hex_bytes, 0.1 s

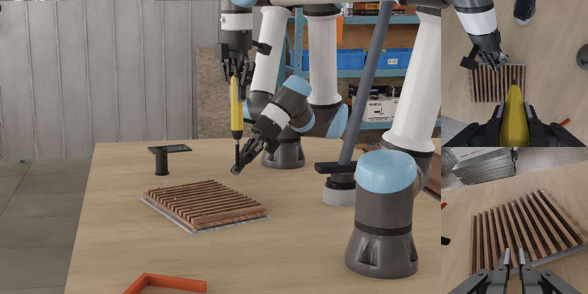R 48 432 1621, -60 73 -32, -22 24 95, 12. L 41 214 1521, 1 100 1, 50 0 -87, 29. Camera 539, 0 23 97, 100 0 0

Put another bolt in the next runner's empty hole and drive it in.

8B38BD7E87C27D2984DAA8797BB8C3800800800C5F
